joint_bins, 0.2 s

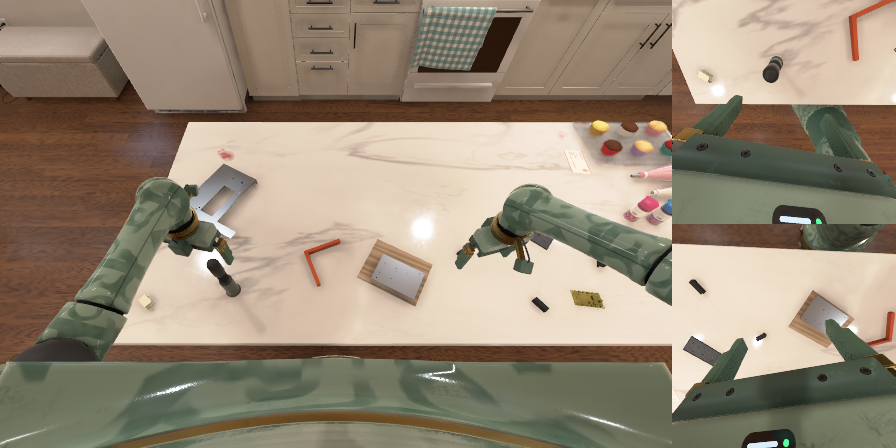R joints 37 46 -67 75 81 -76 34, 405 -350 299, 0 0 -100, -26 96 0, 110. L joints 14 21 -14 82 60 -111 33, 404 307 318, 0 0 -100, -22 -98 0, 110. Torso joints 705. Base. Head 0 58. Camera 80 1 968, 53 0 -85, 0 -100 0

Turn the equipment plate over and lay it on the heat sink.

128 128 128 127 128 128 128 255 129 136 130 112 128 146 104 255 128 128 128 128 128 128
